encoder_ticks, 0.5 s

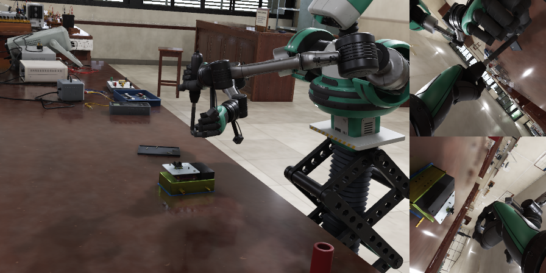R joints 75 32 -89 107 -14 -43 6, 596 47 161, 97 -8 -24, 9 100 2, 0, tips 18 40 106, 19 53 108, 7 45 64, -10 42 58, -22 41 52. L joints 117 35 -121 76 18 51 -16, 632 1 303, 65 -75 -10, 75 63 19, 0, tips 36 -63 103, 20 -36 70, 6 -35 70, -9 -30 67, -21 -29 65. Torso joints 213. Base. Camera 1105 1400 540, -37 -89 -26, -93 36 8
2901,2416,1036,3271,1887,1563,2115,0,18,40,106,19,53,108,7,45,64,-10,42,58,-22,41,52,3384,2443,673,2911,2254,2625,1864,0,36,-63,103,20,-36,70,6,-35,70,-9,-30,67,-21,-29,65,213,0,0,2048

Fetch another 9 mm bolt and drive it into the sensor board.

2921,2463,1029,3267,1903,1712,2107,0,18,44,104,20,50,106,7,45,64,-10,42,57,-21,41,53,3388,2442,670,2912,2252,2625,1869,0,34,-65,102,21,-43,56,6,-45,56,-11,-40,51,-23,-41,48,213,0,0,2048
